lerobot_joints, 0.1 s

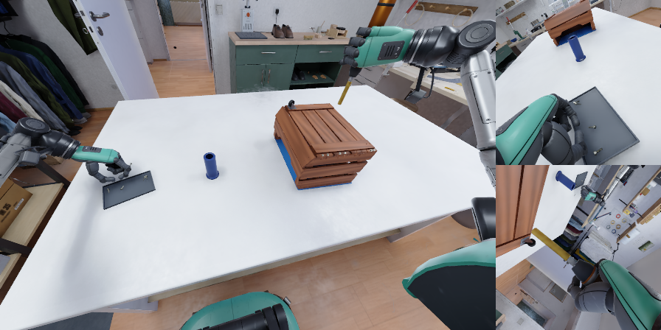R joints 40 61 6 91 107 -60 -131, 622 -417 1131, 99 1 -11, -2 99 -14, 0, tips 34 64 102, 20 39 66, 6 37 66, -9 34 62, -22 32 59. L joints 68 33 -35 40 85 -94 -75, 585 302 783, -22 -6 -97, -26 97 0, 1, tips 18 -35 106, 19 -59 108, 6 -43 74, -10 -40 65, -22 -39 60. Torso joints 198. Base. Head -14 37. Camera 162 -21 1244, 65 -19 -74, -23 -97 4
{"right_j1.pos": 40.2, "right_j2.pos": 60.7, "right_j3.pos": 6.3, "right_j4.pos": 90.6, "right_j5.pos": 106.7, "right_j6.pos": -59.5, "right_j7.pos": -130.6, "right_grip.pos": 0, "right_thumb_x.pos": 34.4, "right_thumb_y.pos": 64.5, "right_thumb_z.pos": 102.2, "right_index_x.pos": 20.3, "right_index_y.pos": 38.8, "right_index_z.pos": 66.2, "right_middle_x.pos": 5.5, "right_middle_y.pos": 37.5, "right_middle_z.pos": 66.3, "right_ring_x.pos": -9.3, "right_ring_y.pos": 33.8, "right_ring_z.pos": 61.8, "right_little_x.pos": -21.9, "right_little_y.pos": 32.1, "right_little_z.pos": 59.0, "left_j1.pos": 67.7, "left_j2.pos": 32.6, "left_j3.pos": -34.9, "left_j4.pos": 40.0, "left_j5.pos": 84.8, "left_j6.pos": -94.1, "left_j7.pos": -75.3, "left_grip.pos": 1, "left_thumb_x.pos": 17.6, "left_thumb_y.pos": -35.3, "left_thumb_z.pos": 106.1, "left_index_x.pos": 18.5, "left_index_y.pos": -58.9, "left_index_z.pos": 108.0, "left_middle_x.pos": 6.1, "left_middle_y.pos": -43.4, "left_middle_z.pos": 74.2, "left_ring_x.pos": -9.5, "left_ring_y.pos": -40.4, "left_ring_z.pos": 65.5, "left_little_x.pos": -21.5, "left_little_y.pos": -39.2, "left_little_z.pos": 59.5, "t1.pos": 198.0, "forward.pos": 0.0, "left.pos": 0.0, "turn_left.pos": 0.0, "pan.pos": -13.7, "tilt.pos": 37.4}

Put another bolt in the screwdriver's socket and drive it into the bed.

{"right_j1.pos": 40.5, "right_j2.pos": 61.1, "right_j3.pos": 6.0, "right_j4.pos": 90.7, "right_j5.pos": 106.5, "right_j6.pos": -59.6, "right_j7.pos": -130.0, "right_grip.pos": 0, "right_thumb_x.pos": 34.1, "right_thumb_y.pos": 64.9, "right_thumb_z.pos": 102.2, "right_index_x.pos": 20.9, "right_index_y.pos": 46.6, "right_index_z.pos": 56.6, "right_middle_x.pos": 5.3, "right_middle_y.pos": 47.3, "right_middle_z.pos": 59.5, "right_ring_x.pos": -10.7, "right_ring_y.pos": 43.8, "right_ring_z.pos": 53.9, "right_little_x.pos": -22.2, "right_little_y.pos": 41.1, "right_little_z.pos": 47.1, "left_j1.pos": 66.8, "left_j2.pos": 32.9, "left_j3.pos": -34.8, "left_j4.pos": 41.2, "left_j5.pos": 85.0, "left_j6.pos": -94.2, "left_j7.pos": -75.5, "left_grip.pos": 1, "left_thumb_x.pos": 17.7, "left_thumb_y.pos": -35.7, "left_thumb_z.pos": 106.0, "left_index_x.pos": 18.5, "left_index_y.pos": -58.9, "left_index_z.pos": 108.0, "left_middle_x.pos": 6.1, "left_middle_y.pos": -43.4, "left_middle_z.pos": 74.3, "left_ring_x.pos": -9.5, "left_ring_y.pos": -40.4, "left_ring_z.pos": 65.5, "left_little_x.pos": -21.5, "left_little_y.pos": -39.2, "left_little_z.pos": 59.8, "t1.pos": 198.1, "forward.pos": 0.0, "left.pos": 0.1, "turn_left.pos": 0.0, "pan.pos": -13.7, "tilt.pos": 37.3}
